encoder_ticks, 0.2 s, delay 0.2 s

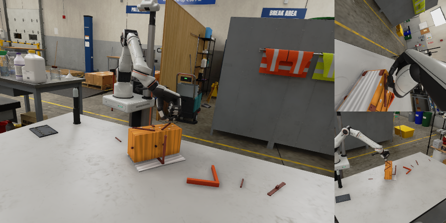R joints -55 36 84 -108 -64 56, 336 653 163, 19 44 -88, -91 41 0, 0, tips 24 55 154, 26 77 156, 9 62 101, -14 57 89, -30 56 81. Torso joints 478. Base. Camera 1132 1136 503, -80 -52 -30, -56 82 10
1426,2453,3006,819,1314,2684,0,24,55,154,26,77,156,9,62,101,-14,57,89,-30,56,81,478,0,0,2048

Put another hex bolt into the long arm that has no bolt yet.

1425,2456,3005,819,1315,2684,0,24,56,154,26,76,156,9,62,100,-14,58,89,-29,56,82,478,0,0,2048
